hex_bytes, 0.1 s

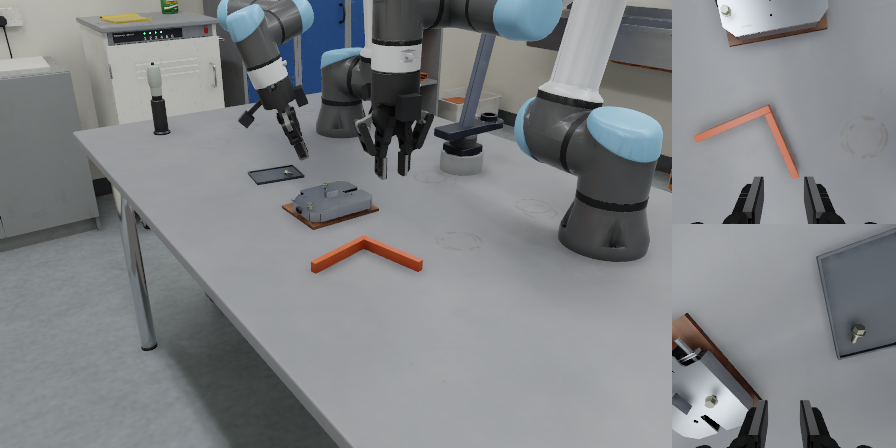R -80 401 1213, 36 93 2, -10 2 100, 25. L 90 326 903, 0 100 0, 92 0 40, 31. Camera 498, 0 44 90, 100 1 0

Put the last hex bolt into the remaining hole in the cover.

85186C7E27FE7277F1BCB8008018008008008009FE
